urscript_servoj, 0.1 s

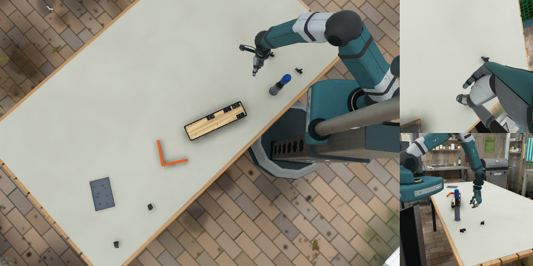R joints -62 49 105 37 81, 232 395 90, -65 5 -76, 69 -37 -61, 10, tips 15 29 125, 15 65 126, 7 43 74. Torso joints 710. Base. Camera -237 626 1386, 11 1 -99, 10 -99 1
servoj([-1.0782, 0.8613, 1.8374, 0.6503, 1.4122])
rq_move(228)
set_thumb([0.015, 0.029, 0.125])
set_index([0.015, 0.065, 0.126])
set_middle([0.007, 0.043, 0.074])
set_torso([0.710])
set_base([0.000, 0.000, 0.0000])

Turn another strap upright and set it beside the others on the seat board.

servoj([-1.0437, 0.8776, 1.8174, 0.7098, 1.5295])
set_thumb([0.015, 0.029, 0.124])
set_index([0.016, 0.065, 0.126])
set_middle([0.007, 0.043, 0.075])
set_base([0.000, 0.000, -0.0001])
